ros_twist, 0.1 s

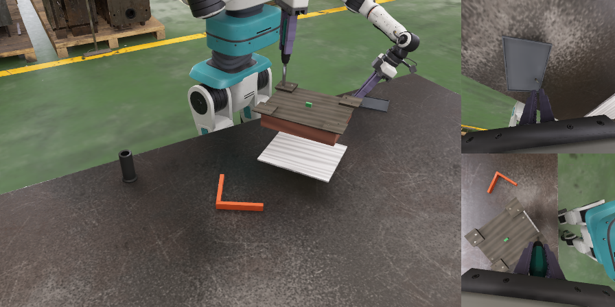R 342 -143 326, -1 -2 -100, -88 48 0, 27. L 434 242 44, -40 -31 -86, 60 -80 1, 8. Base. Camera 1045 -1125 802, -56 58 -59, 72 69 0

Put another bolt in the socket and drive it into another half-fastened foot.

right_twist: {linear: {x: -0.010, y: -0.001, z: 0.002}, angular: {x: 0.00, y: 0.00, z: 0.00}}
right_gripper: {position: 0.000}
left_twist: {linear: {x: 0.000, y: 0.000, z: 0.000}, angular: {x: 0.00, y: 0.00, z: 0.00}}
left_gripper: {position: 0.009}
cmd_vel: {linear: {x: 0.000, y: 0.000}, angular: {z: 0.00}}
